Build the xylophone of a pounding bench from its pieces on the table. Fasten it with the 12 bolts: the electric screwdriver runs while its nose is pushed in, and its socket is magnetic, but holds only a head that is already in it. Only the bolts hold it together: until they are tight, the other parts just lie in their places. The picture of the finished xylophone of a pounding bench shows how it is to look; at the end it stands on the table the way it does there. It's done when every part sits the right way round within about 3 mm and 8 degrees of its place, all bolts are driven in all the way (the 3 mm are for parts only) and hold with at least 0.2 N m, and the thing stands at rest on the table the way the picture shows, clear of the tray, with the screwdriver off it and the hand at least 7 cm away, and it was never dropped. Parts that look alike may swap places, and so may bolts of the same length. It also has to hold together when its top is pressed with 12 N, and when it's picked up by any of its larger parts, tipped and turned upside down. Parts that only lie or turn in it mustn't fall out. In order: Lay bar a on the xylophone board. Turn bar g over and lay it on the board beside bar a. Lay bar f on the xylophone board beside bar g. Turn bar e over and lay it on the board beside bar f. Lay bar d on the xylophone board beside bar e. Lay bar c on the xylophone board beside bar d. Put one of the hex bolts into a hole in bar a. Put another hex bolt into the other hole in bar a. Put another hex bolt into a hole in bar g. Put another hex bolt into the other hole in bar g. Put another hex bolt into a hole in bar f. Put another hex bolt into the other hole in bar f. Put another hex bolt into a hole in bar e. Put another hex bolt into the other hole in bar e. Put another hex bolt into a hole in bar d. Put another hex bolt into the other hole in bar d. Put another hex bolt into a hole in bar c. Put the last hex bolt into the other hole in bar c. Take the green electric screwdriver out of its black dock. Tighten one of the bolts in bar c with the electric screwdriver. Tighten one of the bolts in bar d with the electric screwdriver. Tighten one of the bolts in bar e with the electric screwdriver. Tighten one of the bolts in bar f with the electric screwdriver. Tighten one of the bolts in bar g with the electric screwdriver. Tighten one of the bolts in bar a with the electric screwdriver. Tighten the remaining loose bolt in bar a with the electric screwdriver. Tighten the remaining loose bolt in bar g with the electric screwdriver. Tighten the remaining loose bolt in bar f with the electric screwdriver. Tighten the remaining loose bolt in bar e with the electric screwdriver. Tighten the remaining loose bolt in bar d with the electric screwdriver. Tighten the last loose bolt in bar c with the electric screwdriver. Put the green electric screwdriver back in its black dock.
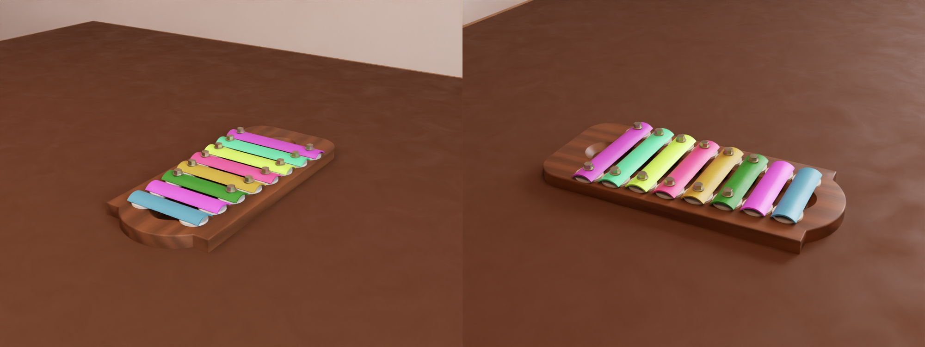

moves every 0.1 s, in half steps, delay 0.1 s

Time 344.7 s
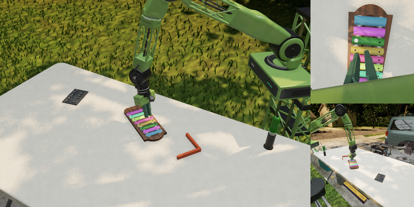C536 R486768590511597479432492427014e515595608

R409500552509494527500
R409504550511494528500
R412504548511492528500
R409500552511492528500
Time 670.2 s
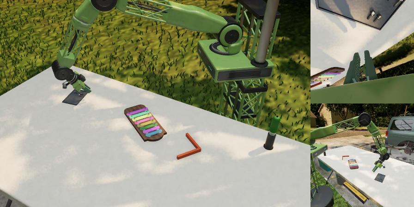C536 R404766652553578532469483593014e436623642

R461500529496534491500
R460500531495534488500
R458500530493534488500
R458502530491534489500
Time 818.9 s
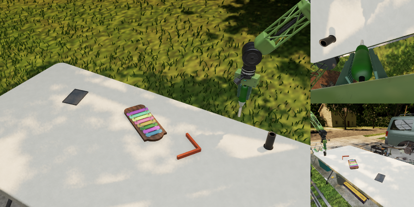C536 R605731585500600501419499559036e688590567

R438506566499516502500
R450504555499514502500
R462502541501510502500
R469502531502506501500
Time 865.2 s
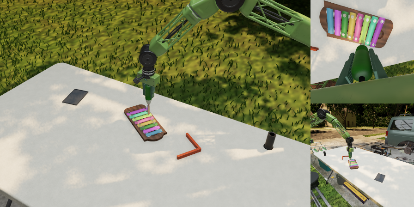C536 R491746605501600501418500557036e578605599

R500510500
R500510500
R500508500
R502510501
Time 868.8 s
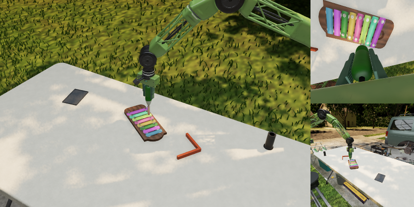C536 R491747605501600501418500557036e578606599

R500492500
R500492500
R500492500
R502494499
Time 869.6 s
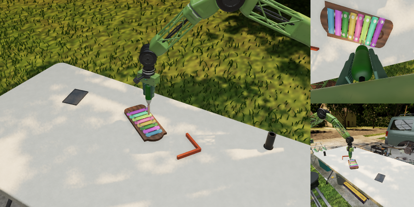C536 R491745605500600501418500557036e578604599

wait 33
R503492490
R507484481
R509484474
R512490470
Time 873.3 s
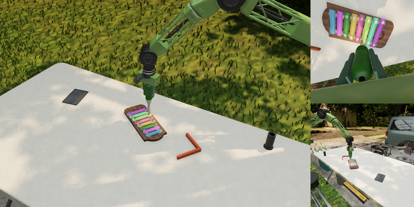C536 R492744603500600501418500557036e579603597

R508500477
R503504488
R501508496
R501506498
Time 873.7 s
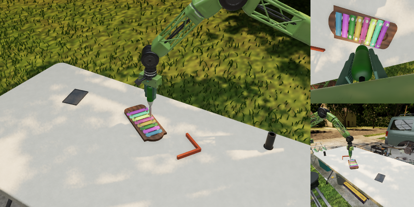C536 R493743598500600501418500557036e580602594

R501502498500510500500
R500502500500526500500
R500500500500534500500
R499498502500536500500
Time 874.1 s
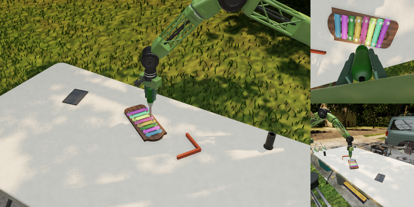C536 R494745598501600501426500567036e579603594

R500498500500536500500
R501498498500536500500
R502498499500536500500
R502498501499536502500
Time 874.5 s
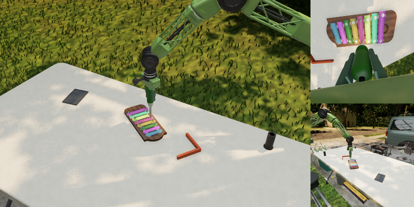C536 R494745598501600501448500585036e579603594

R502498501499534502500
R499498502500534500500
R498498501500536500500
R498498499500536500500
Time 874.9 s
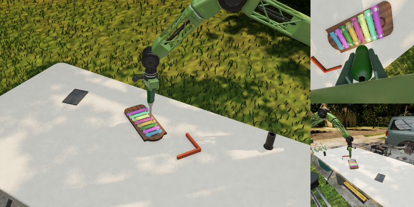C536 R494745598501600501469499595036e579602594

R500498500500536500500
R501498498500536500500
R502500501500524500500
R504500501
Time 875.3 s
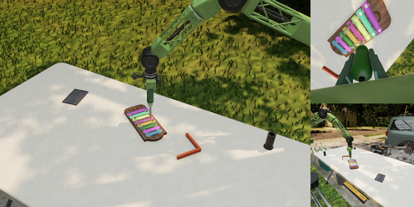C536 R495745598502600501499499600036e579603594

R504500501
R502502501500500500500
hold
R502500501
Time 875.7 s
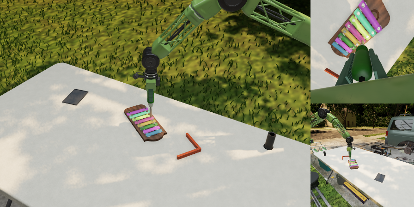C536 R495746598501600501501499600036e579602594

hold
hold
hold
R500502500
R502506501
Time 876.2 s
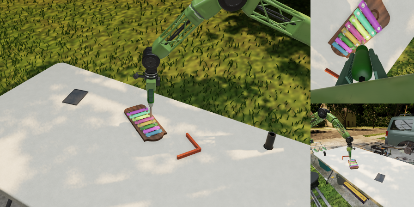C536 R495746598501600501501499600036e579602595

R502510499
R502510499
R502510501
hold
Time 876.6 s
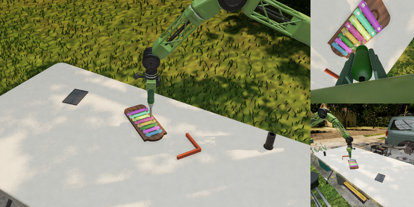C536 R495746598501600501501499600036e579603594

R499508502
hold
hold
R502508501
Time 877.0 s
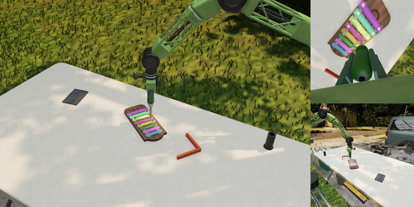C536 R495747598501600500501500600036e579603595

hold
R500508500
hold
R500508500
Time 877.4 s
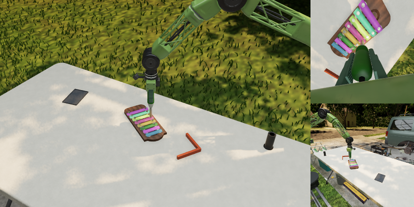C536 R495747598501600500501499600036e579603595

R500510500
hold
R500510500
hold
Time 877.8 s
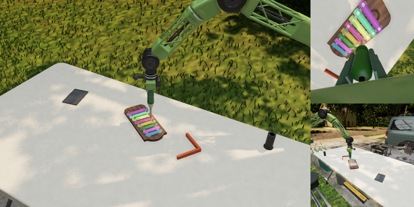C536 R495747598501600501501499600036e579604595

hold
R502510501
hold
hold
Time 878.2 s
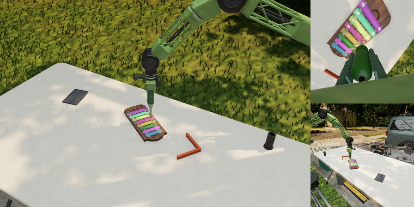C536 R495748598501600501501499600036e579604595

hold
hold
hold
hold
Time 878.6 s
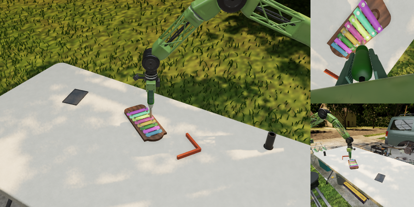C536 R495748598501600501501499600036e579604595

R502510501
hold
hold
hold
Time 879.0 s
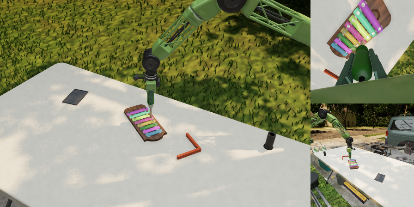C536 R495748598501600500501500600036e579604595

hold
R502506501
R502500501
R500494500
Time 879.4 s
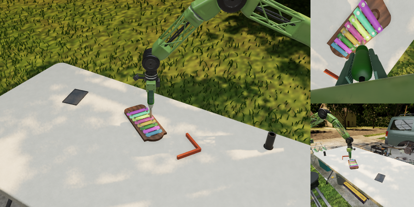C536 R495748598501600501501499600036e579604595

R499494502
R499494502
hold
R502494501
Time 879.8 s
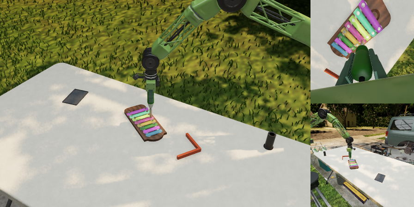C536 R495747598501600500501500600036e579603595

hold
R499494502
R499492502
R500492500
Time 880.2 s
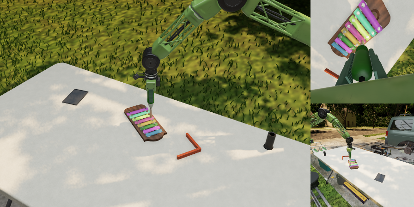C536 R495746598502600500501500600036e579603595

R501490498
R501492498
R501494498
R500496500
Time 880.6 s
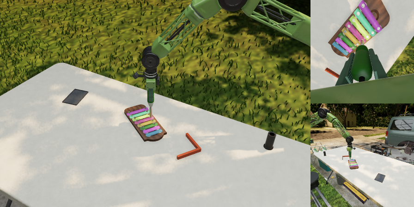C536 R495745598502600501501499600036e579602595

hold
hold
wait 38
R504492493
R509482484
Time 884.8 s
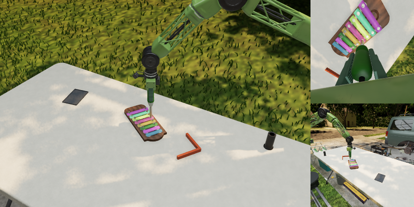C536 R496744598502600501501499600036e580601594

R513482475
R512492470
R508502477
R505504489
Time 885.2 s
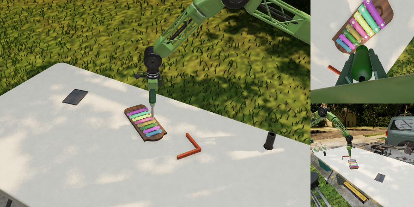C536 R498743592501600501501499600036e581599590

R503506497
R500508500
R498506499500492500500
R500504500500476500500
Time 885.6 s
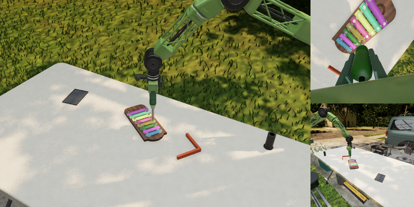C536 R498744592502600501498499600036e580600590

R502502501500466500500
R502502501500464500500
R499502502500464500500
R499502502501464498500
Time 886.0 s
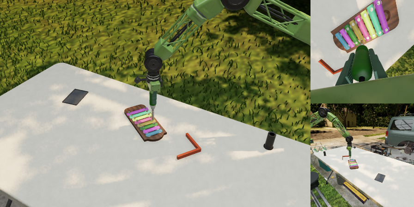C536 R498745592501600501471499596036e580600590

R499502502501464498500
R498502499500464500500
R499502498500466500500
R501502498500466500500
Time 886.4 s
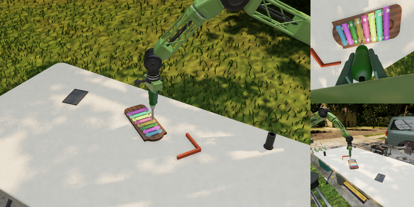C536 R497745592501600501446500584036e580600590

R502502499500464500500
R504502501500464500500
R502502501500464500500
R499502502501464498500
